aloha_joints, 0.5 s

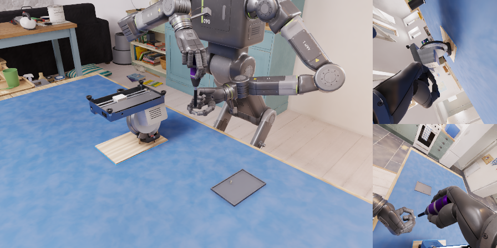R joints 73 1 -69 96 63 -76 19, 370 184 287, -2 2 -100, 34 94 1, 28, tips 16 27 124, 23 70 125, 6 69 125, -10 43 56, -22 42 51. L joints -3 53 -54 129 -60 -45 10, 368 184 133, 92 34 -20, -35 94 0, 0, tips 18 -40 106, 19 -54 108, 7 -44 66, -10 -41 59, -21 -41 54. Torso joints 341. Base. Camera 1058 834 621, -62 -62 -49, -71 70 0
[-0.044, 0.927, -0.943, 2.249, -1.048, -0.787, 0.178, 0.00, 0.018, -0.040, 0.106, 0.019, -0.054, 0.108, 0.007, -0.044, 0.066, -0.010, -0.041, 0.059, -0.021, -0.041, 0.054, 1.280, 0.011, -1.198, 1.684, 1.095, -1.324, 0.331, 0.29, 0.016, 0.027, 0.124, 0.023, 0.070, 0.125, 0.006, 0.069, 0.125, -0.010, 0.043, 0.056, -0.022, 0.042, 0.051, 0.341, 0.000, 0.000, 0.000]

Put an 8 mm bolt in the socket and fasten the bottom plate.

[-0.043, 0.930, -0.943, 2.251, -1.043, -0.785, 0.177, 0.00, 0.018, -0.043, 0.104, 0.019, -0.051, 0.106, 0.007, -0.044, 0.067, -0.010, -0.041, 0.059, -0.022, -0.041, 0.053, 1.255, 0.018, -1.215, 1.687, 1.072, -1.301, 0.326, 0.14, 0.018, 0.059, 0.112, 0.021, 0.054, 0.120, 0.006, 0.053, 0.118, -0.010, 0.043, 0.056, -0.022, 0.042, 0.052, 0.341, 0.000, 0.000, 0.000]
